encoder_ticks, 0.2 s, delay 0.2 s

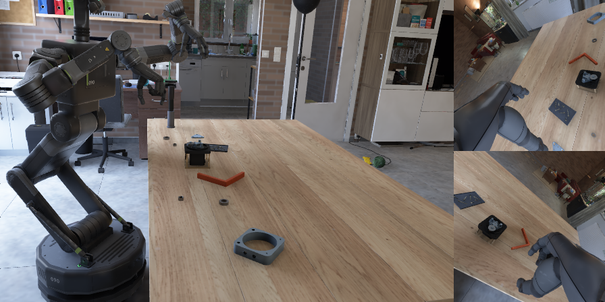R joints 74 53 -46 115 75 -87 24, 468 -204 289, 0 0 -100, 87 49 0, 32, tips 15 16 124, 15 80 126, 6 44 74, -10 40 66, -22 39 60. L joints 101 57 -50 116 84 -107 48, 413 254 426, 0 0 -100, -99 10 0, 96, tips 15 12 123, 21 -106 124, 4 -106 125, -13 -107 122, -28 -104 102. Torso joints 267. Base. Camera 1132 -1343 536, -30 90 -31, 94 33 5
2893,2655,1529,3360,2898,1056,2322,32,15,16,124,15,80,126,6,44,74,-10,40,66,-22,39,60,3202,2696,1483,3362,3002,826,2589,96,15,12,123,21,-106,124,4,-106,125,-13,-107,122,-28,-104,102,267,0,0,2048

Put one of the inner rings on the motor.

2853,2557,1470,3418,2835,1086,2346,17,16,28,122,16,64,124,6,44,73,-10,40,65,-21,40,58,3084,2819,1490,3444,3026,970,2493,96,15,12,123,21,-106,124,4,-106,125,-13,-107,122,-28,-104,102,266,0,0,2048
